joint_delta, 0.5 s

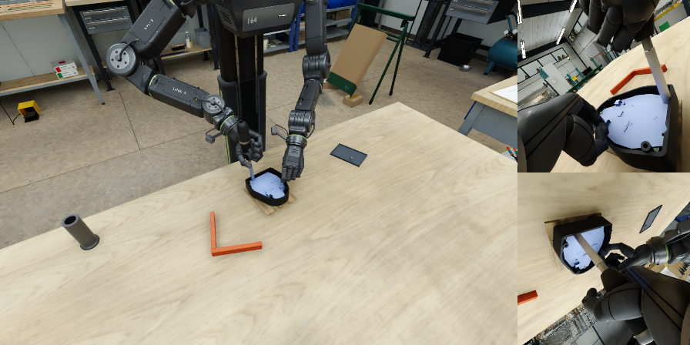R joints -4 58 -36 116 -23 -24 -33, 480 -260 146, 94 -29 -18, 19 88 -43, 0, tips 37 41 90, 16 35 63, 4 35 61, -10 38 50, -20 34 44. L joints 23 -5 -51 65 9 -26 16, 501 -168 42, 18 -33 -93, -75 56 -34, 0, tips 12 -41 86, 17 -40 90, 6 -37 54, -8 -35 48, -18 -34 44. Torso joints 805. Base. Camera 946 -495 617, -63 34 -70, 49 87 -1

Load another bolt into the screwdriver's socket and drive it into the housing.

R482484521495471516510500t489519491i501501487m501500488r502492498l501499500 L499500501497499504500500t503502503i500501499m500501505r500501504l501501503 B500500500
